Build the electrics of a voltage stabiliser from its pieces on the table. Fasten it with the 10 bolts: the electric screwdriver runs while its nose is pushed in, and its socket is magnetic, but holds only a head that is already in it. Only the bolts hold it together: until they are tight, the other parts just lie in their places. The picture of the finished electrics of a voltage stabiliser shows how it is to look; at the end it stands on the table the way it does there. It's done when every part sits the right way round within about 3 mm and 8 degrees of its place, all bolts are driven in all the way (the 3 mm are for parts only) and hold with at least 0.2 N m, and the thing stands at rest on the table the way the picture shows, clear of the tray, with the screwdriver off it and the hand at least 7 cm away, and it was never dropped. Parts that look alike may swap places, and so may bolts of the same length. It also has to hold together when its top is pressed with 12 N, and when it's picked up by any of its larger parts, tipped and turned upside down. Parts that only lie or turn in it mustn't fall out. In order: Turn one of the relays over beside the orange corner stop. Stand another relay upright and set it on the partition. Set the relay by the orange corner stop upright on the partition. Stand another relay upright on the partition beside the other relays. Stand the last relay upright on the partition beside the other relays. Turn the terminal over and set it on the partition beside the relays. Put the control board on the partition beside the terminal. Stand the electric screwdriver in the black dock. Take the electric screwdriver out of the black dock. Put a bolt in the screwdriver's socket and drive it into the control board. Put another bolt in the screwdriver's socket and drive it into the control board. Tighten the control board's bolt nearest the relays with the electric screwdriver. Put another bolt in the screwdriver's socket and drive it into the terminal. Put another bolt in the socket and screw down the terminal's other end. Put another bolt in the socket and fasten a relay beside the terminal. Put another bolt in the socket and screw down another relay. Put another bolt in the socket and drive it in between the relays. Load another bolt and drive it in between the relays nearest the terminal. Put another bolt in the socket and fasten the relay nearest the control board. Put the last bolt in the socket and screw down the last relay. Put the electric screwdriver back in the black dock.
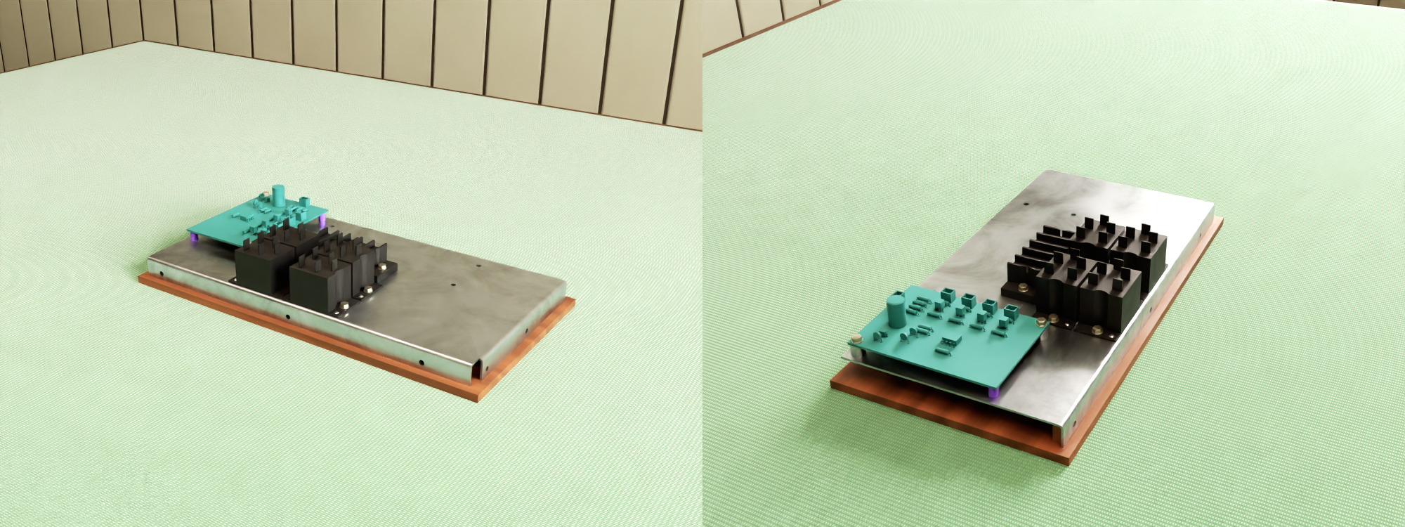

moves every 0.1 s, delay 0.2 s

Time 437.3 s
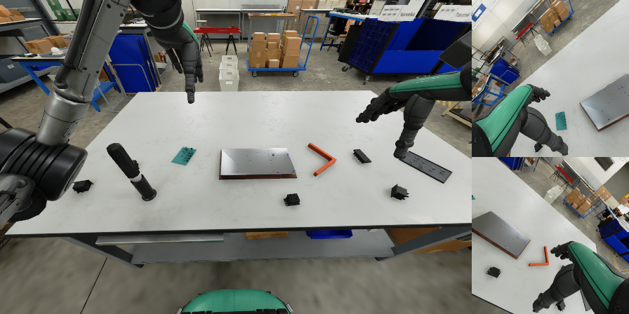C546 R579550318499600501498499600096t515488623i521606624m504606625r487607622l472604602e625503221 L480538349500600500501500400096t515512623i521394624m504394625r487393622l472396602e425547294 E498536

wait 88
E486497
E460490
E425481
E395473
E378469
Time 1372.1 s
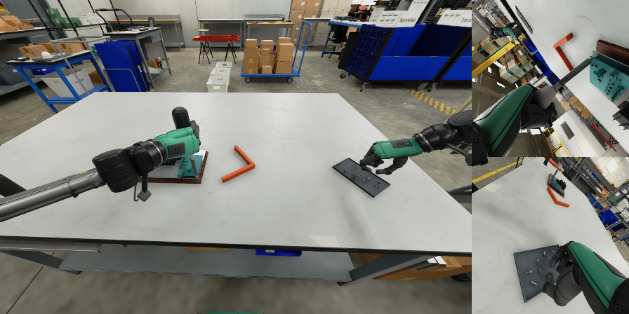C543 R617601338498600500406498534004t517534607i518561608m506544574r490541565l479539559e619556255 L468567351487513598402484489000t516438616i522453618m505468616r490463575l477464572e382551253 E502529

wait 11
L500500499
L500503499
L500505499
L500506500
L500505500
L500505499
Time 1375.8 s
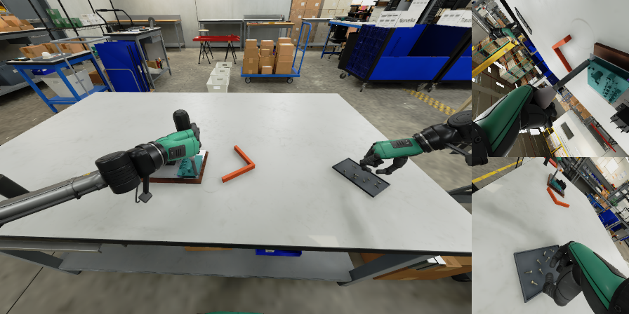C543 R617601338498600500406498534004t517534607i518561608m506544574r490541565l479539559e619556255 L468569351487513598402484489000t516438616i522453618m505468616r490463575l477464572e382551254 E502529

L500504499
hold
L499504499
hold
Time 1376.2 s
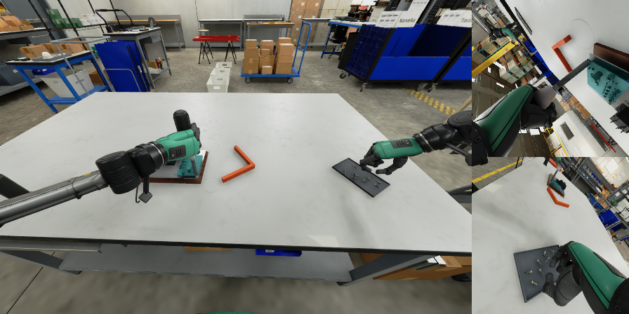C543 R617601338498600500406498534004t517534607i518561608m506544574r490541565l479539559e619556255 L468569351487514598402484489000t516438616i522453618m505468616r490463575l477464572e382552254 E502529

L500504499
hold
L500505500
hold
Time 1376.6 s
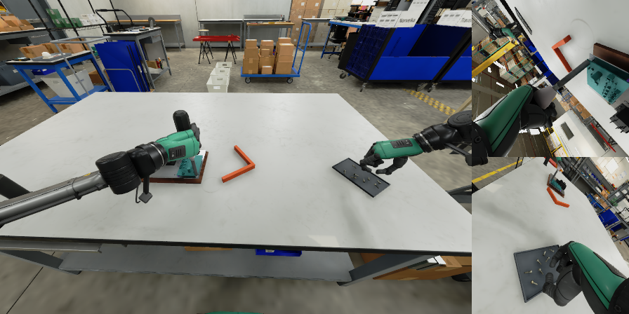C543 R617601338498600500406498534004t517534607i518561608m506544574r490541565l479539559e619556255 L468570351487513598402484489000t516438616i522453618m505468616r490463575l477464572e382552253 E502529

L500504499
hold
hold
L500505499
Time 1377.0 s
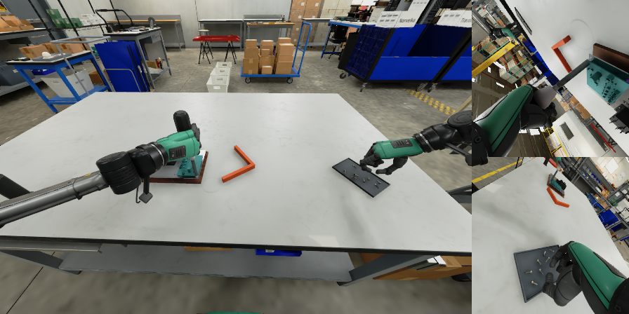C543 R617601338498600500406498534004t517534607i518561608m506544574r490541565l479539559e619556255 L468570351487514598402484489000t516438616i522453618m505468616r490463575l477464572e382552254 E502529

hold
L500504500500500500500
hold
hold
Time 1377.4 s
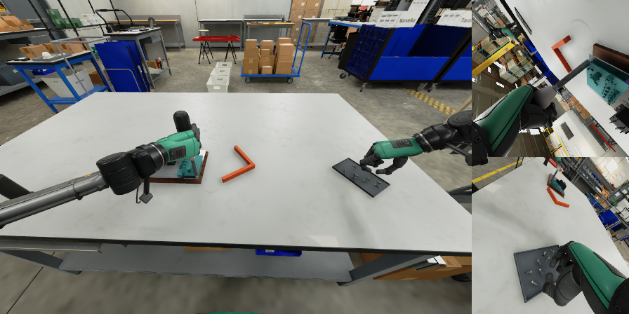C543 R617601338498600500406498534004t517534607i518561608m506544574r490541565l479539559e619556255 L468570351487513598402484489000t516438616i522453618m505468616r490463575l477464572e383552254 E502529

hold
L500505499
hold
hold
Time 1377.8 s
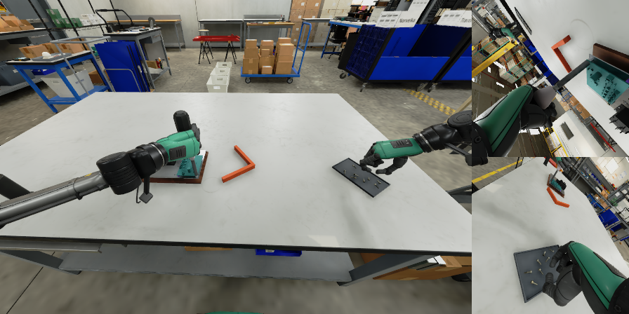C543 R617601338498600500406498534004t517534607i518561608m506544574r490541565l479539559e619556255 L468570352487514598402484489000t516438616i522453618m505468616r490463575l477464572e383552254 E502529

hold
hold
hold
Le509537488
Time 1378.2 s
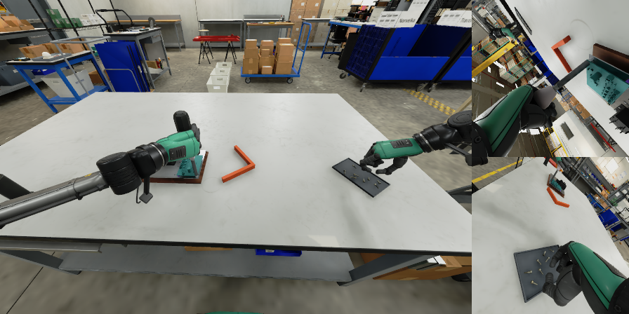C543 R617601338498600500406498534004t517534607i518561608m506544574r490541565l479539559e619556255 L468570351487514598402484489000t516438616i522453618m505468616r490463575l477464572e383552254 E502529

hold
hold
hold
L500504500
